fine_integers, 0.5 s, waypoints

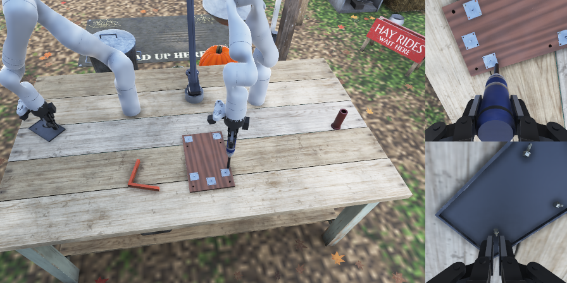R 155 -680 797, -2 14 -99, -99 -14 0, 6. L 487 94 976, 1 0 -100, -96 29 -1, 34. Camera 1171 -114 1844, -61 12 -78, 15 99 3
15538,-67982,79669,-22962,20032,1605,599,48680,9439,97634,-18627,25146,-100,3416

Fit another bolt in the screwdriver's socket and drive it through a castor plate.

15551,-67802,79015,-23032,19953,1597,799,48701,9522,97357,-18631,25141,-106,46
